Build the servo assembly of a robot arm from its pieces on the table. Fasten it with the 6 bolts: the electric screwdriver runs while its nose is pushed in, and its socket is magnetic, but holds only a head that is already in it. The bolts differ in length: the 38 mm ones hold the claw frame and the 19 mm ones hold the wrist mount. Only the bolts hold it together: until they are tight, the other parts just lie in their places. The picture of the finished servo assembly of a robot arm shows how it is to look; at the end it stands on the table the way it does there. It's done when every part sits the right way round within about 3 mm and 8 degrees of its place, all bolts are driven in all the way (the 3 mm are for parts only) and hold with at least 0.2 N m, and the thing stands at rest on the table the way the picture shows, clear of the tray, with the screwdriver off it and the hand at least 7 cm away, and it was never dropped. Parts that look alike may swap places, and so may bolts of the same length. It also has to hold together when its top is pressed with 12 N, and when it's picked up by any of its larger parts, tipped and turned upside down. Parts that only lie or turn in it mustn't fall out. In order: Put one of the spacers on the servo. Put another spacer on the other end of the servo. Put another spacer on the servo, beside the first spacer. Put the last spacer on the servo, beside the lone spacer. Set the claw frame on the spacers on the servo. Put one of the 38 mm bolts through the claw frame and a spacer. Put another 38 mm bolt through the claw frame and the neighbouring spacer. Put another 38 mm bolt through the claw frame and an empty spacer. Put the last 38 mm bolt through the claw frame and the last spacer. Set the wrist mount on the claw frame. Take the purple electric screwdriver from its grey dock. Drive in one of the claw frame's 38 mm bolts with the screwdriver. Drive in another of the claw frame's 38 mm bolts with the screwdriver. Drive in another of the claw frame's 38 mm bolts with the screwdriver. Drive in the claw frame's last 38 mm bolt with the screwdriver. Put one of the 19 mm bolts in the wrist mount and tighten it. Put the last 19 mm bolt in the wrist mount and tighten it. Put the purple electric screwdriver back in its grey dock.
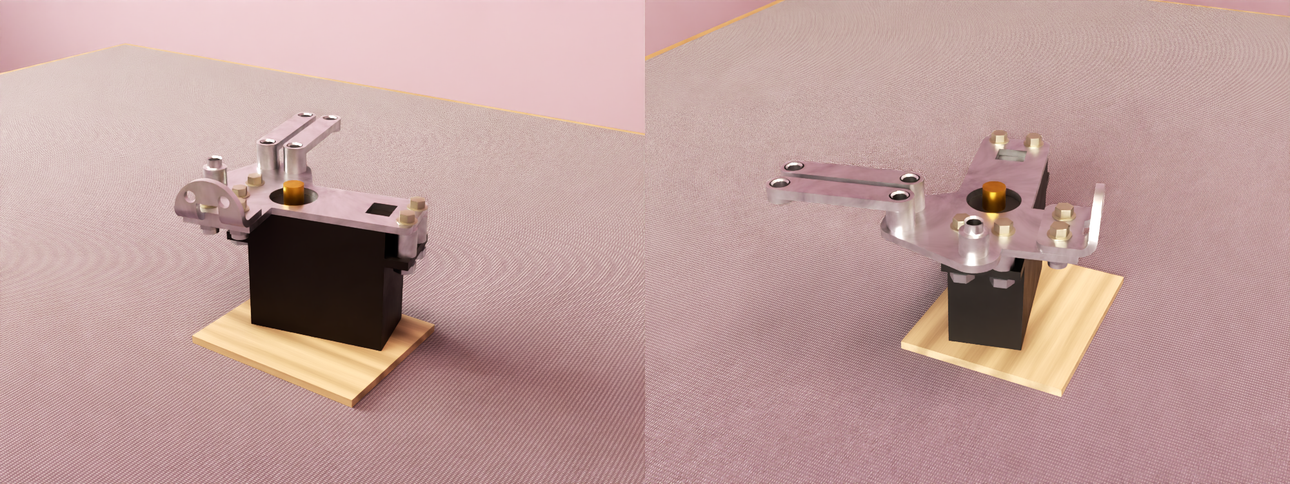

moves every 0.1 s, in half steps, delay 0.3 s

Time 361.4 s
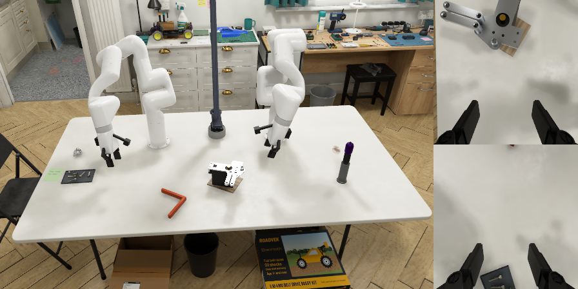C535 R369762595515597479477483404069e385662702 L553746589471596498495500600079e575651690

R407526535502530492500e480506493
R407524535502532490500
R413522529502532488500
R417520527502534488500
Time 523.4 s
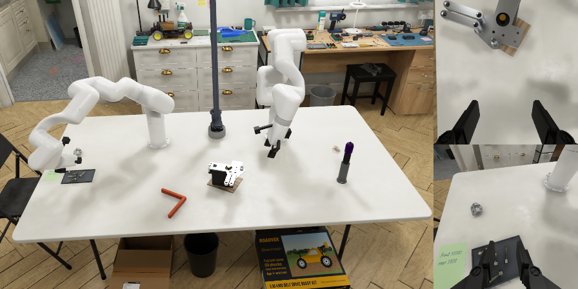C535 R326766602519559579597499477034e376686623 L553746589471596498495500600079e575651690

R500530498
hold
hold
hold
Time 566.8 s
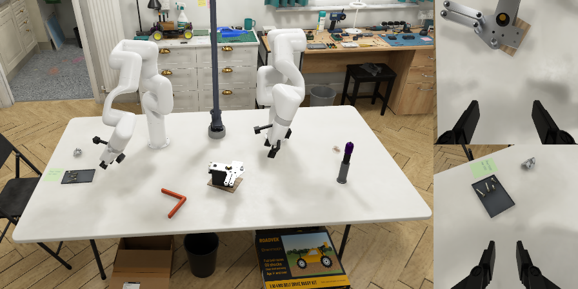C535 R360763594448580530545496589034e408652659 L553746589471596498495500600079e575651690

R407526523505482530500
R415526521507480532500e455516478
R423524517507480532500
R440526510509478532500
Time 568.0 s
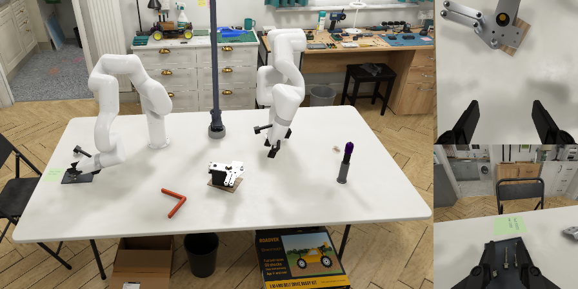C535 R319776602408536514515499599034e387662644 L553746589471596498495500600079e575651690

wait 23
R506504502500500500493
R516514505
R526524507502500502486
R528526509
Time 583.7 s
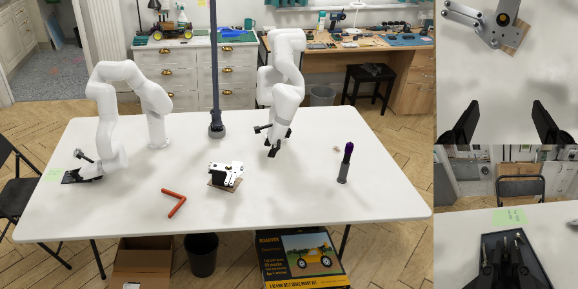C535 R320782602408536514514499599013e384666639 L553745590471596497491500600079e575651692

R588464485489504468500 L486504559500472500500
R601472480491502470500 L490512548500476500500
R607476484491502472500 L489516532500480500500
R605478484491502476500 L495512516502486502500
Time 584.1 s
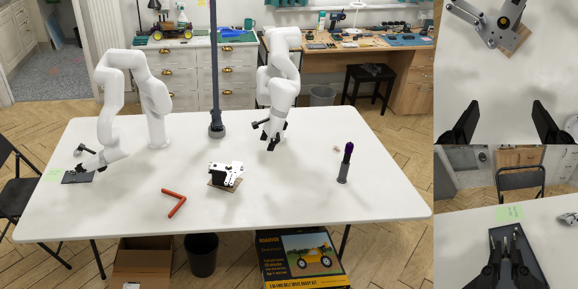C535 R333773600416553512517503599013e397656652 L551743600473596491471500596079e573655708

R607476482493502478500
R605480484495504480500
R605482484495504480500
R605486482495504480500
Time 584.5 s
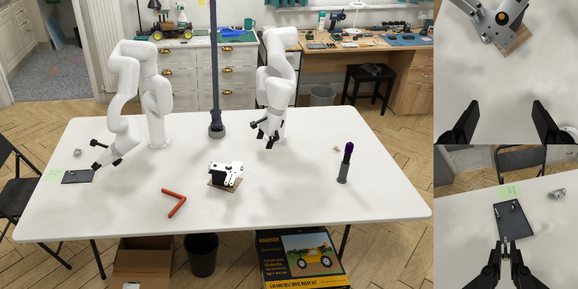C535 R358767596428568509519507598013e411651663 L549746605473596489461500592079e573657714

R605486480495504480500
R605486480495502482500
R605484482495502482500
R607484484495502482500
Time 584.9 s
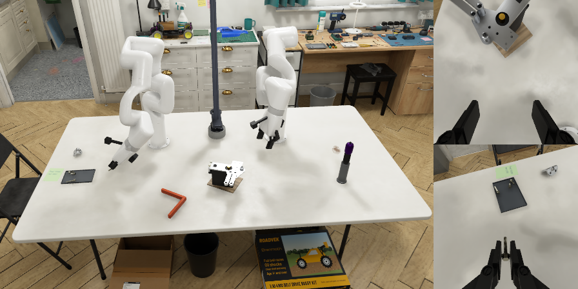C535 R378764593436577508522508597013e418651670 L549746605473596489461499592079e573657714

R611482482495504482500e516502511
R609484484497504482500
R607482482497502482500
R608482486497502482500
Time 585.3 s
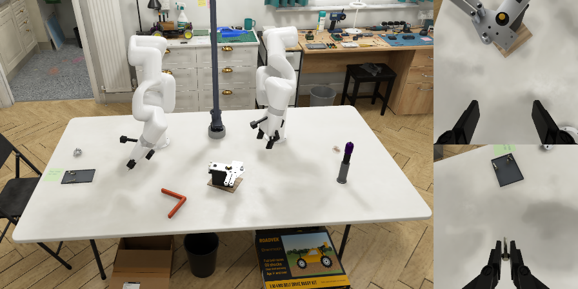C535 R401761589446584505524509597013e422651674 L549746605473596489461499592079e573657714

R604482490497504482500
R606484492495504482500
R608484492497502482500
R604486492497504484500
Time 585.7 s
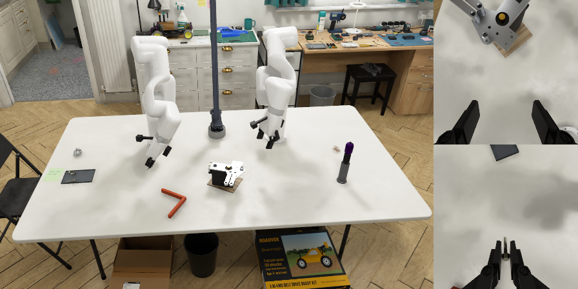C535 R423757586457590504527509596013e423651674 L549746605473596489461499592079e573657714

R606486490497504482500
R606490494497502482500
R606490494495502482500
R610490496495504482500
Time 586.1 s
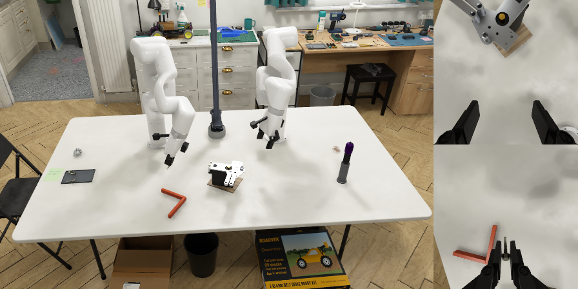C535 R448753584470595502531508595013e422651670 L549746605473596489461499592079e573657714

R608492496497504480500
R606494496497504478500
R606494494495504478500
R608494494495504476500
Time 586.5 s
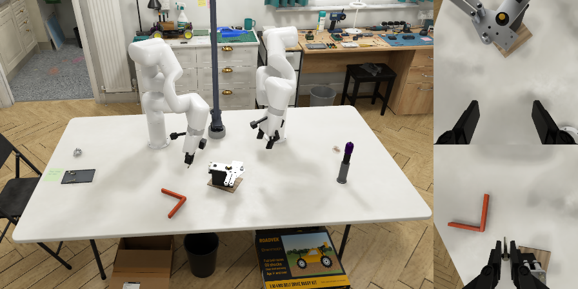C535 R469752584481598500534507594013e421652662 L549746605473596489461499592079e573657714

R608494496495504476500
R608496496495504472500
R606500496495504468500e499512462
R586506497495506468500
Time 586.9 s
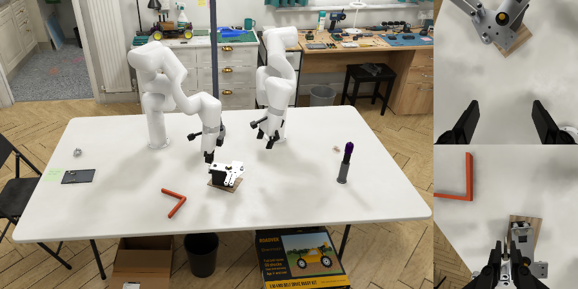C535 R492750583498600497538504593013e420654653 L549746605473596489461499592079e573657714

R562514498495506470500
R536514499495504478500
hold
R502502498
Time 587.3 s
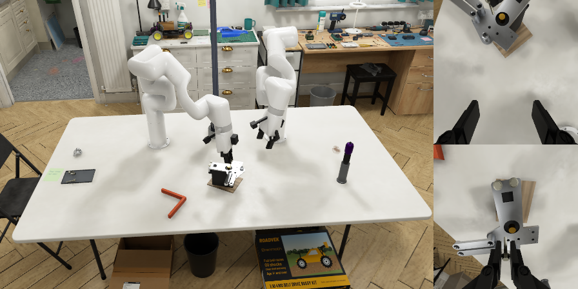C535 R511751582519598493541498591013e421656647 L549746605473596489461499592079e573657714

hold
hold
hold
hold
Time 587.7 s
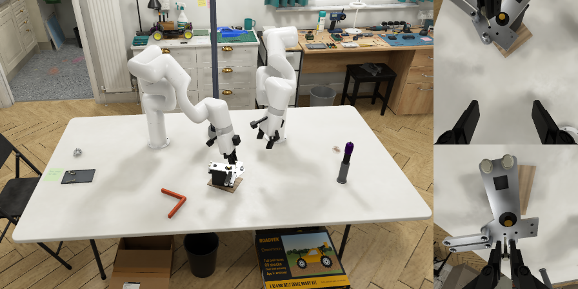C535 R512753582523597492542497591013e421656646 L549746605473596489461499592079e573657714

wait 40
R500502498
R502506498
R502506498
R502504498
R500504498
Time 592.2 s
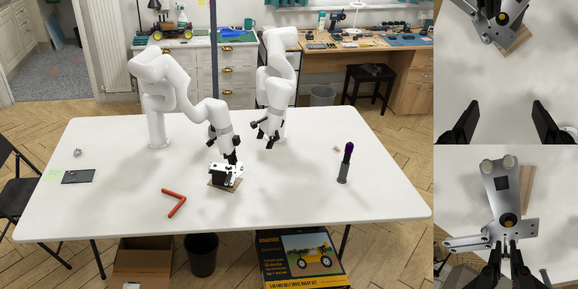C535 R512753582523597492542497591013e421657645 L549746605473596489461499592079e573657714

hold
R498504502
hold
R500502500
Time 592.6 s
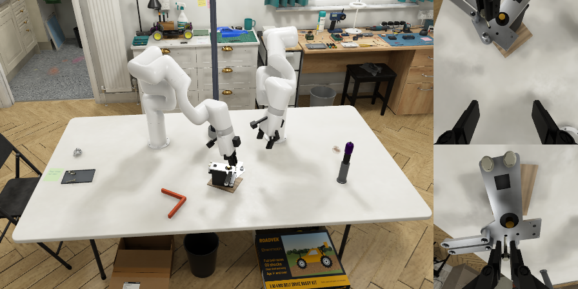C535 R513754581523597492542498591013e421657645 L549746605473596489461499592079e573657714

R500502500
hold
R500502502
R500502500
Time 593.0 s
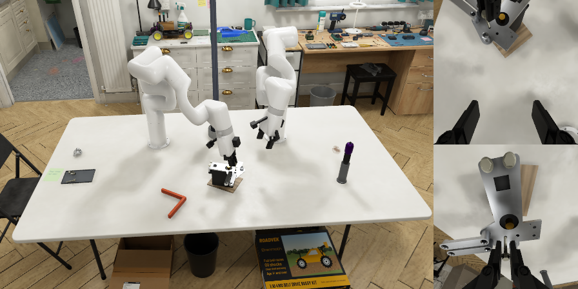C535 R512755582523597492542498591013e421657645 L549746605473596489461499592079e573657714

hold
R500504500
R500504500
R500504500
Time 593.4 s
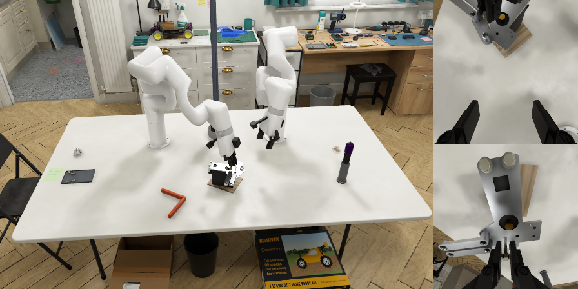C535 R513755582523597492542498591013e421657644 L549746605473596489461499592079e573657714

R500502498
R500504498
R500506498
R500508500
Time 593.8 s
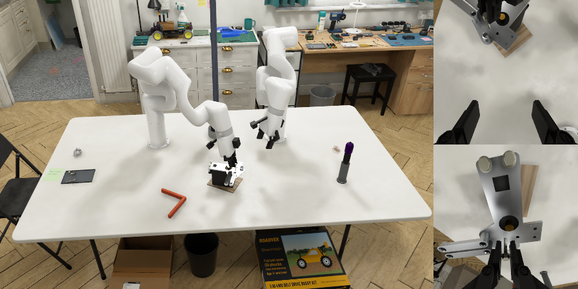C535 R512756582523597492542497591013e421657644 L549746605473596489461499592079e573657714

R500512502
R500500502
R498500502
hold
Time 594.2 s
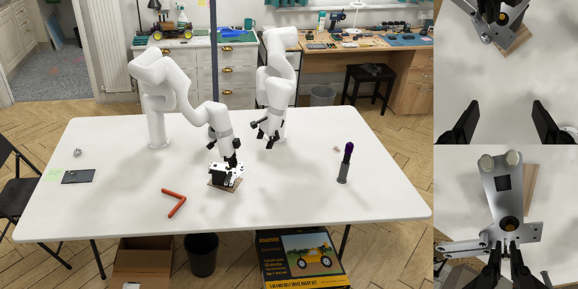C535 R513756581523597492542498591013e421658644 L549746605473596489461499592079e573657714

hold
hold
hold
hold
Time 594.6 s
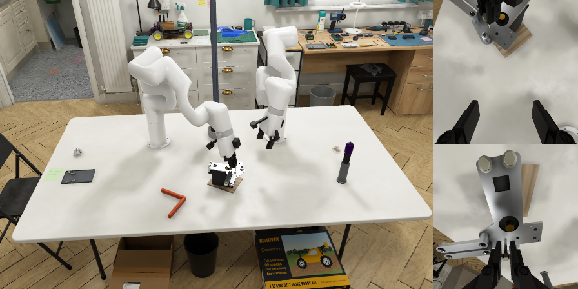C535 R513756581523597492542498591013e421657644 L549746605473596489461499592079e573657714

hold
hold
hold
hold
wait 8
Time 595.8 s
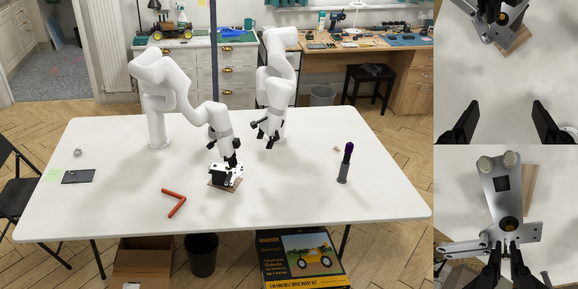C535 R513756581523597492542498591013e421657644 L549746605473596489461499592079e573657714

hold
hold
hold
hold
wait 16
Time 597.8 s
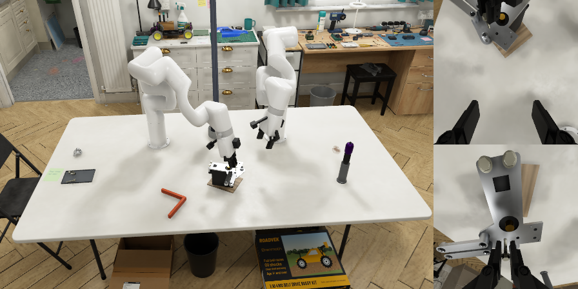C535 R513756581523597492542498591013e421657644 L549746605473596489461499592079e573657714

hold
hold
hold
hold
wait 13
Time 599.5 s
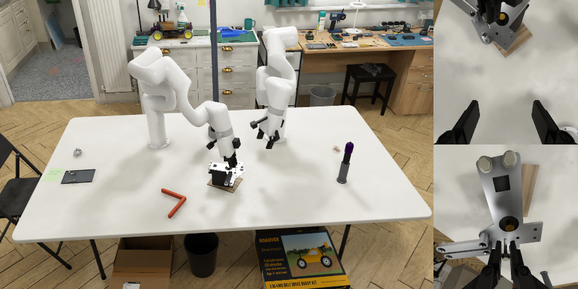C535 R513756581523597492542498591013e421657644 L549746605473596489461499592079e573657714

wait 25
R500498500
hold
R500496500
R502498502
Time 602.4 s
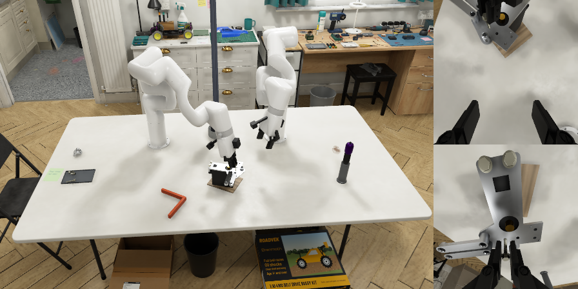C535 R513756581523597492542498591013e421657644 L549746605473596489461499592079e573657714

hold
hold
hold
hold
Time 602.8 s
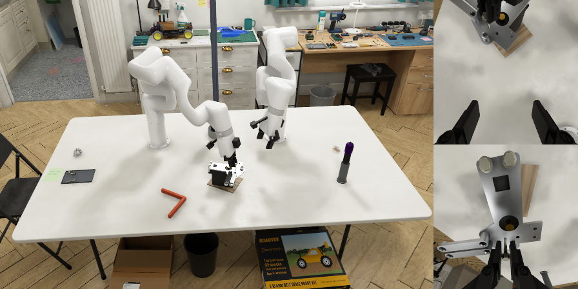C535 R513756582523597492542498591013e421657644 L549746605473596489461499592079e573657714

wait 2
R500502500
hold
R500502500
hold
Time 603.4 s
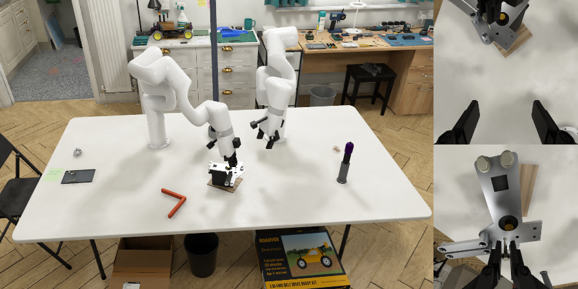C535 R513756582523597492542498591013e421657644 L549746605473596489461499592079e573657714

R500502500
hold
R500502500
R500504500
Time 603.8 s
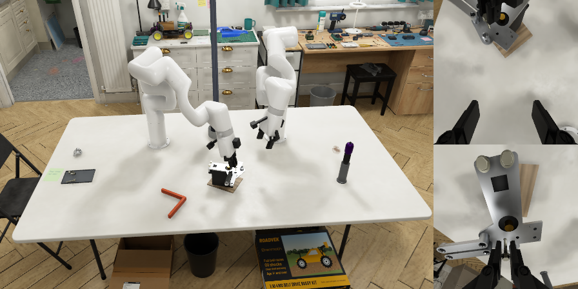C535 R513756582523597492542498591013e421657644 L549746605473596489461499592079e573657714

R500508500
R500510500
R500508500
R500508500
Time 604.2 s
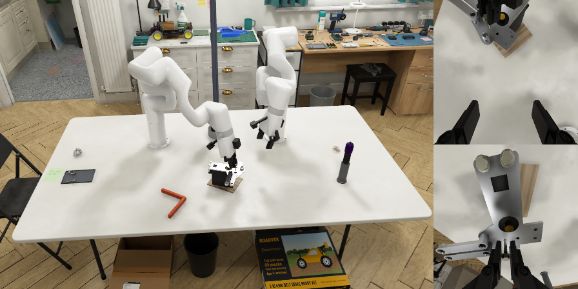C535 R513757582523597492542497591013e421658643 L549746605473596489461499592079e573657714

R500508500e508500502
R500510500
R500510500
R498510500
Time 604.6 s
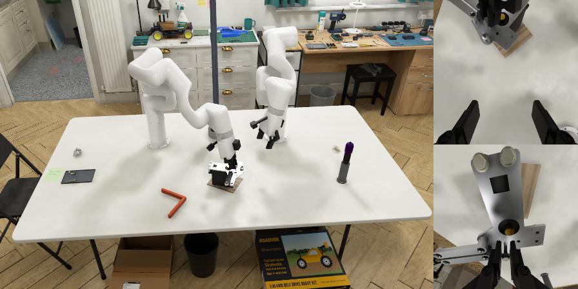C535 R513759582523597492542497591013e422658643 L549746605473596489461499592079e573657714

R498508500
hold
R498504500
hold
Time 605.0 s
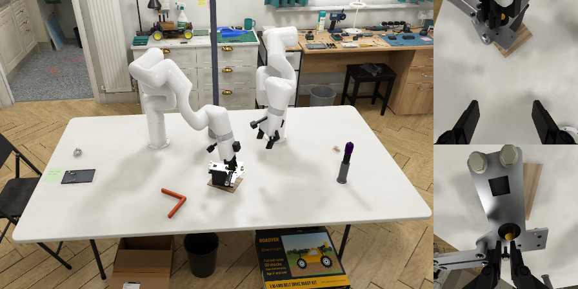C535 R513761582523597492542498591013e422658642 L549746605473596489461499592079e573657714

R500502500
hold
hold
hold
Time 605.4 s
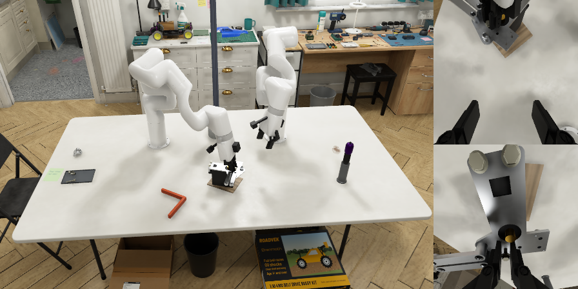C535 R513762582523597492542498591013e422658642 L549746605473596489461499592079e573657714

R500500500500500500514
R500500500500500500506
hold
hold
hold
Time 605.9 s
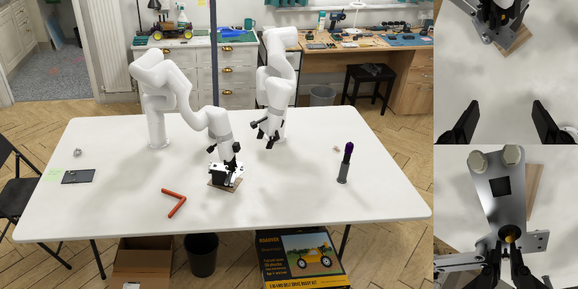C535 R513762582523597492542498591017e422659642 L549746605473596489461499592079e573657714

hold
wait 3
R500494500
R500484500
R500472498
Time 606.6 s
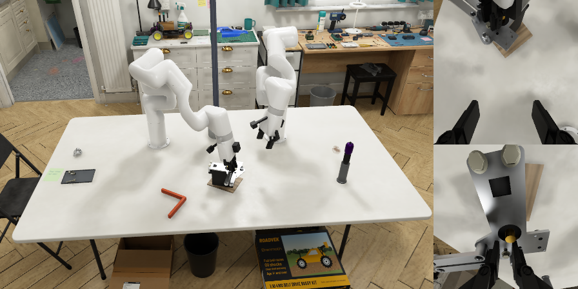C535 R513762582523597492542498591020e422659642 L549746605473596489461499592079e573657714

R500466500
R502462500
R502466500
R500476498
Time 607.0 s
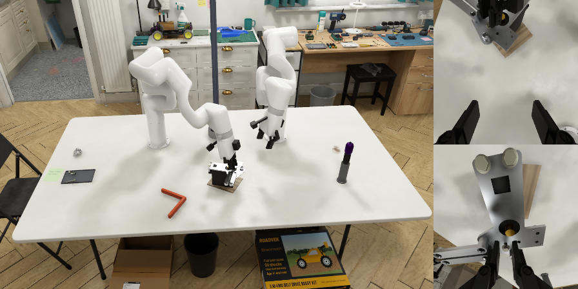C535 R513756582523597492542498591020e422657645 L549746605473596489461499592079e573657714

R500490500
hold
hold
R500500500
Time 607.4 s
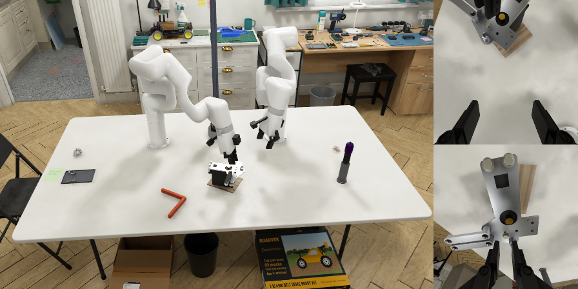C535 R513752582523597492542498591020e422656647 L549746605473596489461499592079e573657714

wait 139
R488492500498498506500
R470484501497494514500
R446482500495490524500
R422492503493488530503
R404496505493488532500
